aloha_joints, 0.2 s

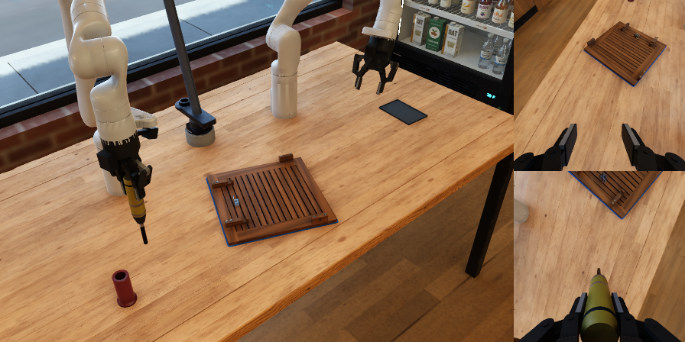R joints -5 14 14 94 -5 73 -52, 444 -435 1052, 0 2 -100, 95 30 1, 33. L joints -85 34 -74 113 2 54 85, 400 381 990, 18 -49 -86, -94 -33 0, 60. Camera 1337 -752 1770, -64 47 -61, 62 79 -4
[-1.492, 0.592, -1.287, 1.974, 0.028, 0.935, 1.487, 0.71, -0.093, 0.237, 0.243, 1.644, -0.079, 1.271, -0.916, 0.39]

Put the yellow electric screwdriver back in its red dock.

[-1.492, 0.592, -1.287, 1.973, 0.028, 0.936, 1.487, 0.71, -0.185, 0.306, 0.269, 1.559, -0.103, 1.294, -0.772, 0.27]
